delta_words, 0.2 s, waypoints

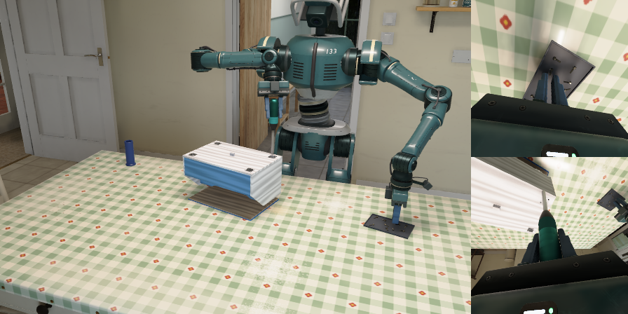R 139 418 1489, 3 90 -44, 100 0 7, 34. L 550 731 1288, 0 100 0, -33 0 -95, 9. Base. Camera 757, 0 36 93, 100 0 0

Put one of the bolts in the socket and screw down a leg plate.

R down 2 tipaway 0 close 33 L right 0 open 1 B500500500
